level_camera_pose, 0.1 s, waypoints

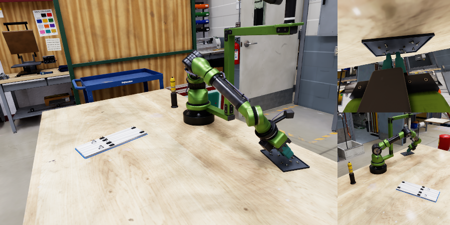R 382 438 723, 62 76 19, -30 0 95, 13. Camera 473, -3 33 94, 100 8 0
R596610431562576519470500595013

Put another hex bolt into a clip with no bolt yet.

R598610432579555526469500595013
